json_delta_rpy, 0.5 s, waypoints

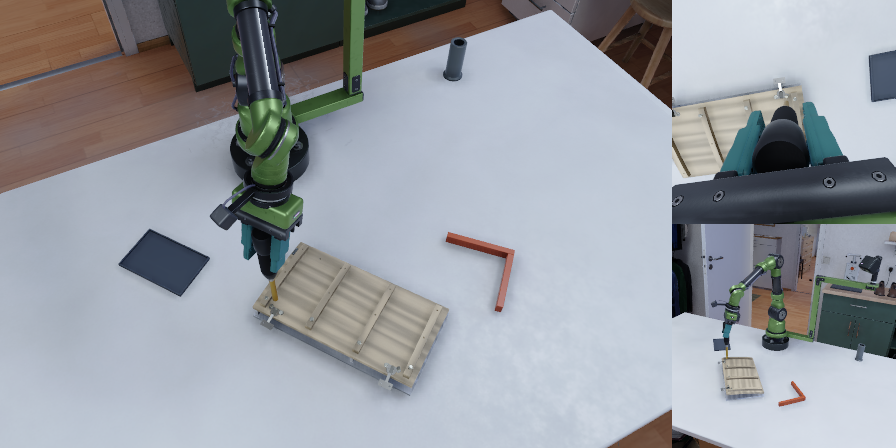R 356 -141 197, 14 -21 -97, -82 -58 1, 39. Camera 854 -260 967, -53 26 -81, 45 90 0

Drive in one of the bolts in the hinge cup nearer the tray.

{"arm": {"position": {"x": 4.1, "y": -8.4, "z": -3.3}, "grip": 0.00}}
